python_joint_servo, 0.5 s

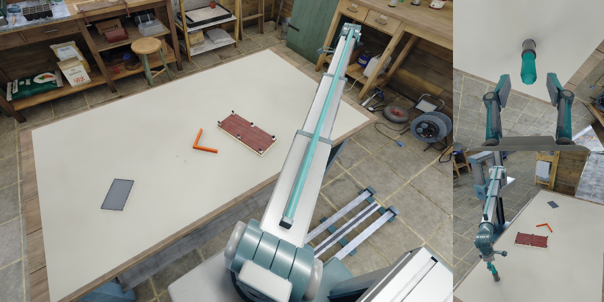R joints 59 93 270 270 0 -93 -86, 563 -854 227, -1 1 -100, 45 -89 -1, 56. Torso joints 680. Base. Camera 18 130 902, 51 -33 -79, -54 -84 0
arm.servo_j([1.031, 1.616, 0.270, 0.270, 0.001, -1.620, -1.502])
arm.gripper.move(0.056)
torso.move(0.680)
base.move(0.000, 0.000, 0.000)

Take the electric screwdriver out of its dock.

arm.servo_j([1.030, 1.542, 0.270, 0.270, 0.000, -1.546, -1.641])
